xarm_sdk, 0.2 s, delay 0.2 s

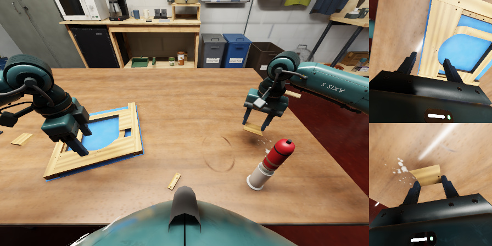R 468 -252 79, 0 1 -100, 49 87 1, 53. L 367 298 102, 1 1 -100, 94 34 1, 68. Base. Head 0 44. Camera 112 0 427, 72 0 -69, 0 -100 0
right.set_servo_cartesian([467.5, -251.8, 78.6, 179.7, -0.2, 150.7])
right.set_gripper_position(411)
left.set_servo_cartesian([367.1, 297.9, 102.2, 179.4, -0.3, 109.6])
left.set_gripper_position(525)
base.move(0.0, 0.0, 0.0)
head.move(0.1, 44.0)

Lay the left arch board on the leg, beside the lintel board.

right.set_servo_cartesian([473.6, -162.4, 93.2, 179.8, -0.2, 169.5])
right.set_gripper_position(390)
left.set_servo_cartesian([367.0, 297.9, 102.2, 179.4, -0.2, 109.6])
